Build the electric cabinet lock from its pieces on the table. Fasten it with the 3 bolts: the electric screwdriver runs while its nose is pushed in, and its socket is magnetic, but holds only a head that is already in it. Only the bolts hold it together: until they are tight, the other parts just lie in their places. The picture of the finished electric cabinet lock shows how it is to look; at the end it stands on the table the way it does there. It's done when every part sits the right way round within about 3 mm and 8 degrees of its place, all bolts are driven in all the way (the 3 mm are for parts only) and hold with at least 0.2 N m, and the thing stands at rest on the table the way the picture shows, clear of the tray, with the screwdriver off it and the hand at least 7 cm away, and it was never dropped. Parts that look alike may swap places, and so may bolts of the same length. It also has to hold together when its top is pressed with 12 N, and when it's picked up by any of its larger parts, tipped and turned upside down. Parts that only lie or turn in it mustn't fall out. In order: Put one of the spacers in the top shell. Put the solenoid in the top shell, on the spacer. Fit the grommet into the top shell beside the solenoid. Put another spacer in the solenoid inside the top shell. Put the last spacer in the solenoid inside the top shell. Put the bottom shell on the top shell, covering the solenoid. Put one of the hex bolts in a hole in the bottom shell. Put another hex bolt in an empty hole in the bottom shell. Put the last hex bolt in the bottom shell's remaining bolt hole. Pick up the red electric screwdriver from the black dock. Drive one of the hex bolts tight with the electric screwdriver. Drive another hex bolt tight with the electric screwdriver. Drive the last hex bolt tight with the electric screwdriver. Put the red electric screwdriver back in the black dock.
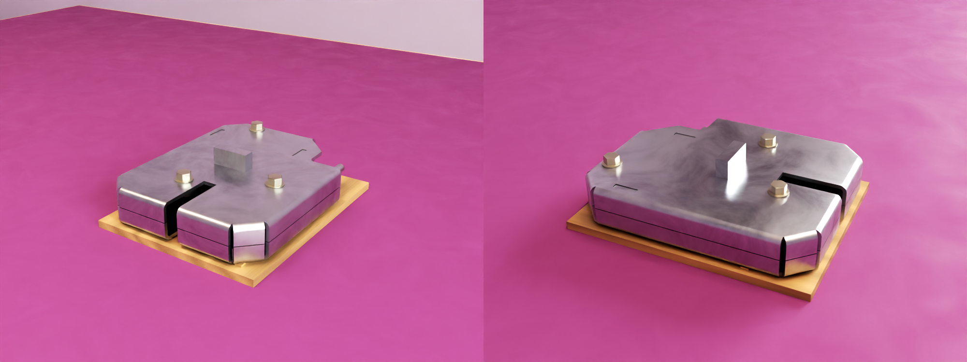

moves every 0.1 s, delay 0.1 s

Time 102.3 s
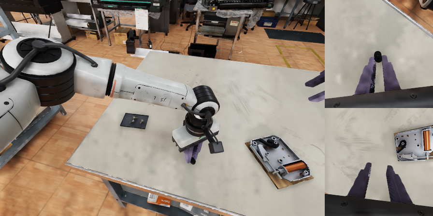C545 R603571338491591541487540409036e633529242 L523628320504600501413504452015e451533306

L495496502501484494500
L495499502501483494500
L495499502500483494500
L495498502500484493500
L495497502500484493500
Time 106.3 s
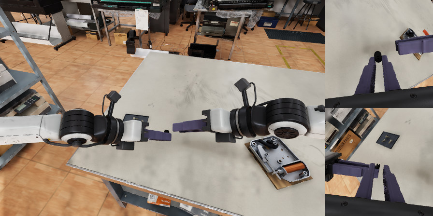C545 R510599328431561539573561532020e622542269 L503609326572561532569438462015e384552284

hold
hold
R500500500500499500500
hold
hold
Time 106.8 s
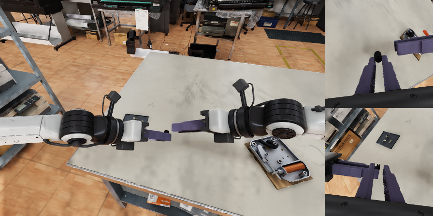C545 R510599328431561539572561532020e622542269 L503609327572561532569439462015e384552284

hold
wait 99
R499502500
R497504501
R493505503
R491507504
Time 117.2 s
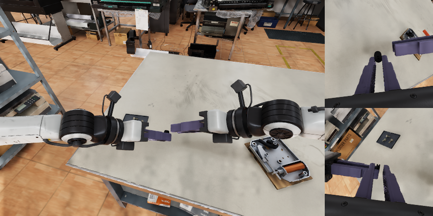C545 R508600329431561539572561532020e620543271 L503609327572562532569439462015e384552284

R490509505
R490509506
R491508506
R492507504
R495505503
